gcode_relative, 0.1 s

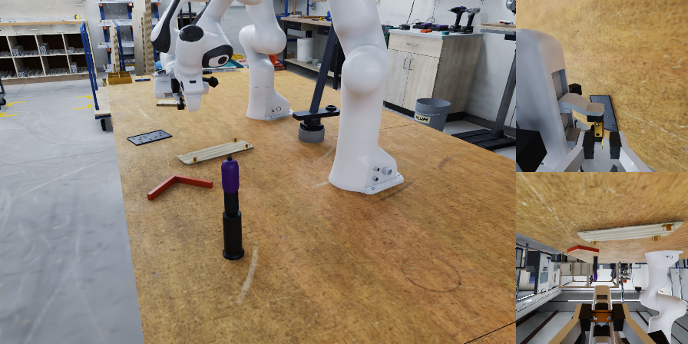R 446 -155 160, 0 88 -48, -100 0 0, 22. L 446 -131 176, 1 -58 -81, -1 81 -58, 16. Camera 692 1173 509, -33 -84 -44, -93 37 0

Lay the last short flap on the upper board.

T1 G91 G1 X0.0 Y0.0 Z0.0 A0.0 B0.0 C0.0 S0.0
T2 G91 G1 X0.2 Y0.8 Z-0.4 A0.0 B0.0 C0.0 S0.0
